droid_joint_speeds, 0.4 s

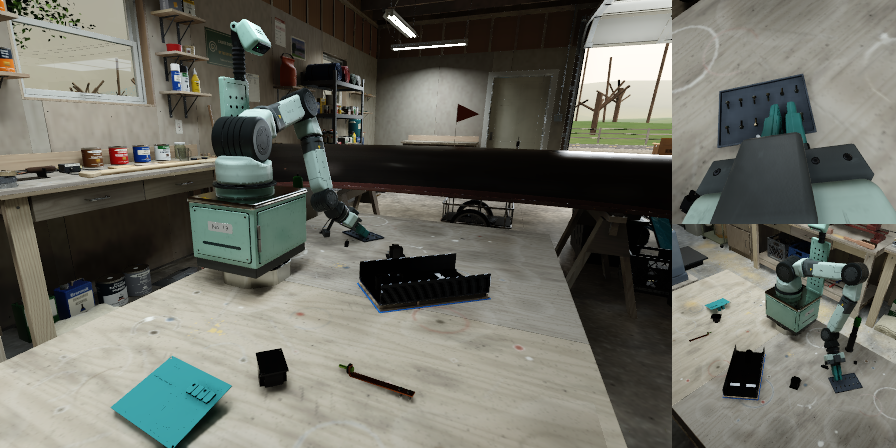R joints -98 69 -19 120 17 -50 25, 156 459 24, 43 64 -63, 83 -55 0, 11. Camera 613 -800 418, -40 88 -26, 91 42 1

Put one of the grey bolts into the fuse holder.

[0.00, 0.01, 0.00, -0.01, 0.00, 0.00, 0.00, 1.00]
